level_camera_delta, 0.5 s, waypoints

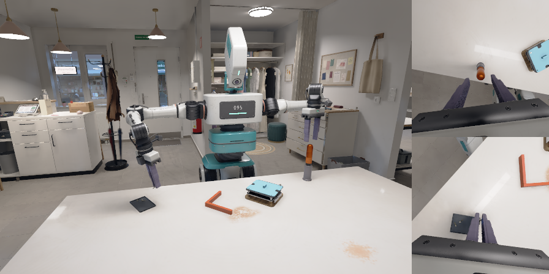R -234 435 907, 17 98 10, 68 -5 -73, 8. L 560 296 1138, 0 100 0, -86 0 -50, 64. Base. Camera 535, -1 24 97, 100 2 0

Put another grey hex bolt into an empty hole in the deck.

R686476529530510458492 L500500500500500500500 B500500500
